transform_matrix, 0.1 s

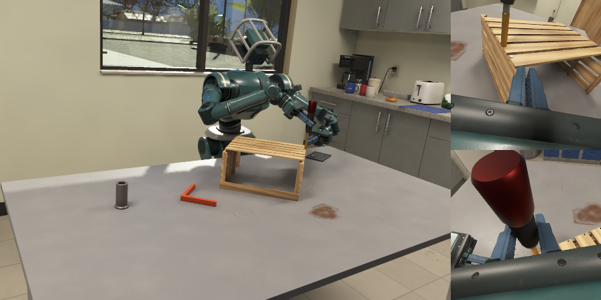R 657 -124 267, 74 44 -51, 52 -86 2, 29. L 587 -61 162, 22 -96 -20, -98 -22 -1, 4. Base. Camera 1801 -1319 589, -79 54 -28, 54 84 8
right matrix: 0.425 0.515 0.744 0.657 0.274 -0.857 0.436 -0.124 0.863 0.019 -0.505 0.267; gripper: 0.029
left matrix: 0.037 -0.975 0.219 0.587 -0.196 -0.222 -0.955 -0.061 0.980 -0.007 -0.199 0.162; gripper: 0.004
base: 0.000 0.000 0.000

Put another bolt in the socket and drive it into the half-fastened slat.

right matrix: 0.424 0.527 0.737 0.655 0.281 -0.850 0.446 -0.124 0.861 0.018 -0.508 0.279; gripper: 0.000
left matrix: 0.040 -0.975 0.218 0.587 -0.208 -0.221 -0.953 -0.061 0.977 -0.007 -0.212 0.157; gripper: 0.007
